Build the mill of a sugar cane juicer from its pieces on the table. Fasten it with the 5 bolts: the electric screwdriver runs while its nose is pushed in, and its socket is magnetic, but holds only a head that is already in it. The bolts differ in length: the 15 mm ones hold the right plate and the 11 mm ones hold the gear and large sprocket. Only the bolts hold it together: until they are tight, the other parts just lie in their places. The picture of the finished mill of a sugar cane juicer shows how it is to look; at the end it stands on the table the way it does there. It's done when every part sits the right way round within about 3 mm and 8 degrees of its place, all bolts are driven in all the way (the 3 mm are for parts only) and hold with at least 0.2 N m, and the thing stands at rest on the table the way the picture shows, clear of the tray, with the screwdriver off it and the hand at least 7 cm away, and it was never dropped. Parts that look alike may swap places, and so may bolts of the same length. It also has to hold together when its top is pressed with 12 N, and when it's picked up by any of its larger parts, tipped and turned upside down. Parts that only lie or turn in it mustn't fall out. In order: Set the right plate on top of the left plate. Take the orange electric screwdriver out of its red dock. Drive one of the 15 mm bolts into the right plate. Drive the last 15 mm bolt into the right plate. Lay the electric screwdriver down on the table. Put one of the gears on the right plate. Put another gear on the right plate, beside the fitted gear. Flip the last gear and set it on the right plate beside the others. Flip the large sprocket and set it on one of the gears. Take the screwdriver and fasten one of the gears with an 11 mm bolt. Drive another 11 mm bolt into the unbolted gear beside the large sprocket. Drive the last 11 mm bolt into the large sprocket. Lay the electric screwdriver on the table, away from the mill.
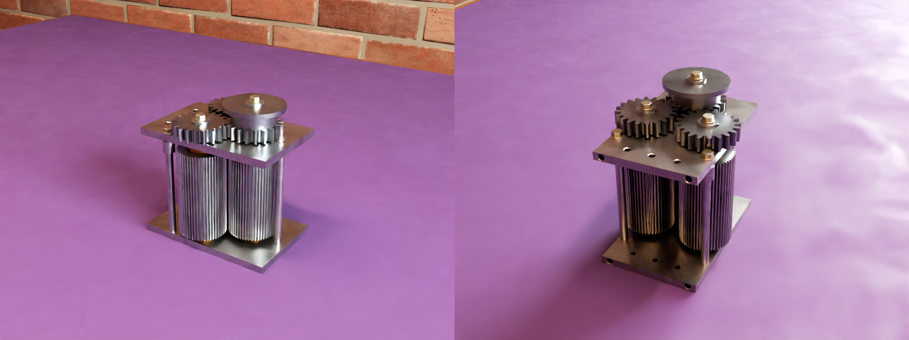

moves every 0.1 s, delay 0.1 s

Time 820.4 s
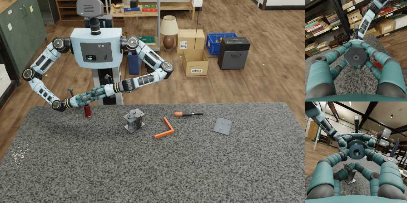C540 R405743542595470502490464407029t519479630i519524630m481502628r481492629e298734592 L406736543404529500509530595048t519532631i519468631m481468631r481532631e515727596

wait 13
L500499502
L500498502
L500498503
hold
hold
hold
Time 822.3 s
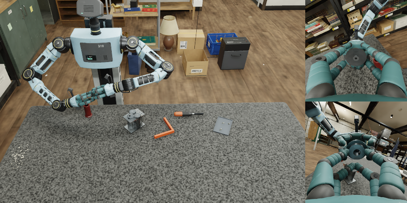C540 R405743542595470502490464407029t519479630i519524630m481502628r481492629e298734592 L406735543404529500509530595048t519532631i519468631m481468631r481532631e515727596

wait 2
Ri499464482
Ri499464482
Ri499464482
Ri499464482
Ri499464482
Ri499464482
Ri499464482
Ri499464482
Ri499464482
Ri499464482
Ri499464482
Ri499464482
Ri499464482 Lt500497500i500502500m500502500r500498500
Ri499464482 Lt500495500i500505500m500505500r500495500
Ri499464482 Lt500495500
Ri499464482 Lt500495500i500505500m500505500r500495500
Ri499464482 Lt500495500i500505500m500505500r500495500
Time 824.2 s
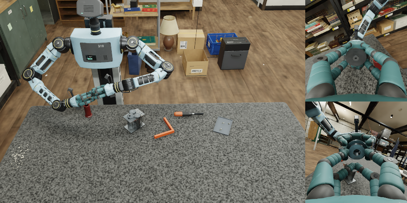C540 R405743542595470502490464407029t519479630i519524630m481502628r481492629e298734592 L406735543404529500509530595040t519527631i519472631m481472631r481528631e515727596

Ri499464482 Lt500495500m500505500r500495500
Ri499464482 Lt500499500i500499500m500501500r500495500
Ri499464482 Lt500498499i500503499m500503499r500498499
Ri499464482 Lt500488496i500518495m500518495r500483495
Ri499464482 Lt500478492i500532487m500532487r500470487
